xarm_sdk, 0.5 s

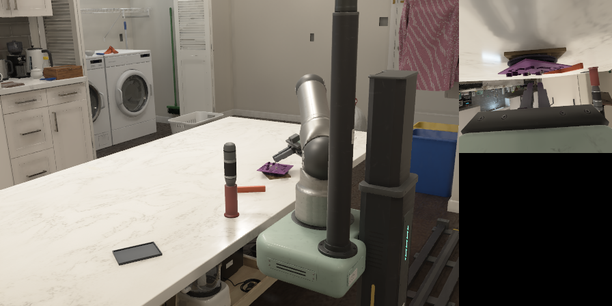R 430 -435 65, 56 72 -40, -79 61 0, 9. Base. Camera -466 1115 604, 56 -78 -28, -82 -58 -3
arm.set_servo_cartesian([430.1, -435.3, 65.3, 179.5, 66.2, -128.3])
arm.set_gripper_position(66)
base.move(0.0, 0.0, 0.0)

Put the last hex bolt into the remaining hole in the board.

arm.set_servo_cartesian([423.5, -453.3, 55.4, 180.0, 68.0, -129.7])
arm.set_gripper_position(51)
